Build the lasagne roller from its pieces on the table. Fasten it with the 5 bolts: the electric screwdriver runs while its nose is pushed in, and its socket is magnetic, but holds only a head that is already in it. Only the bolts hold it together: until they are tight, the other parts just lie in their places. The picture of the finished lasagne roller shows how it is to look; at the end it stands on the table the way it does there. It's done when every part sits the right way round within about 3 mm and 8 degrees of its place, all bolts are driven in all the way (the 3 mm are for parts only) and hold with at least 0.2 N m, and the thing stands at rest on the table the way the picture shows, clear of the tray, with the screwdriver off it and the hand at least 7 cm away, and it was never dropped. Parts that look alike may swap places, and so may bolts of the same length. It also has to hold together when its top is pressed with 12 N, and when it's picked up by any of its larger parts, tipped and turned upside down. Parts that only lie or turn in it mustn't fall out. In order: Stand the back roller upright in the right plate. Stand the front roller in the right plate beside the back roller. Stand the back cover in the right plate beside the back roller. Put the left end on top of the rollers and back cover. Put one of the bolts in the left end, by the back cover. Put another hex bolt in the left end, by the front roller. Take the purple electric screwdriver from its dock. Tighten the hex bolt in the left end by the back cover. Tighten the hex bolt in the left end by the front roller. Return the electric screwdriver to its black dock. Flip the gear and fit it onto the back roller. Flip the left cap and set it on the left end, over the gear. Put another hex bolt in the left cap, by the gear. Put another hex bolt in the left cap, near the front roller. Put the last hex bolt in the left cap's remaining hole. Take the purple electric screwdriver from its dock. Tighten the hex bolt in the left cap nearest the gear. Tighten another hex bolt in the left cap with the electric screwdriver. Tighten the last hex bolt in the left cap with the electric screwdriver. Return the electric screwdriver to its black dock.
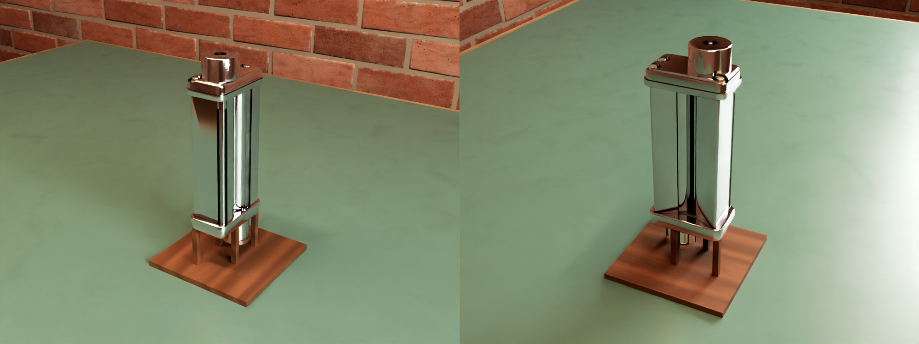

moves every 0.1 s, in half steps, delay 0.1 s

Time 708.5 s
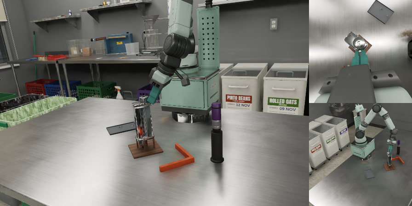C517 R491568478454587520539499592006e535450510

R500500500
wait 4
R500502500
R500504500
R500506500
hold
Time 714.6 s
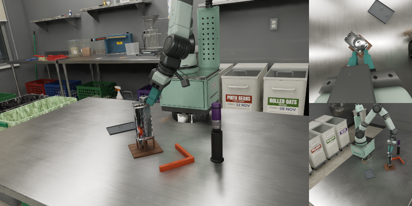C517 R491568478454587520539499592022e535451510

hold
hold
hold
hold
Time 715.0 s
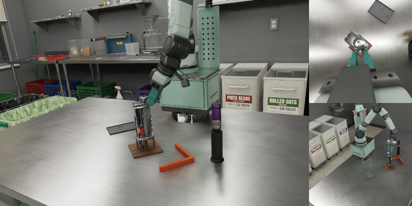C517 R491568478454587520539499592022e535451510

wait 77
R503494499
R505484498
R505472498
R505462498
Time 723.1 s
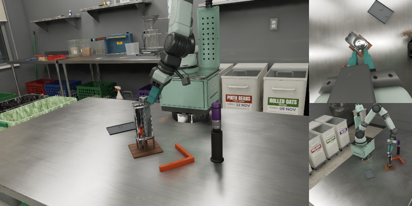C517 R492566478454587520539499592022e535450511

R497462501498496499503
R480468511499490497500
R458476525501486494494
R440476537502480490500
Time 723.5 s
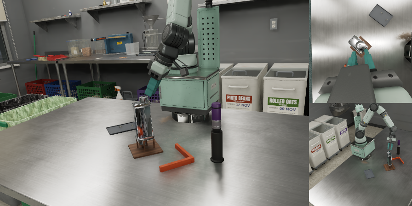C517 R489559479455587517534499594025e534445517

R426476548500474489487
R418476557499472487500
R417482564499470487500
R420488567501468487500
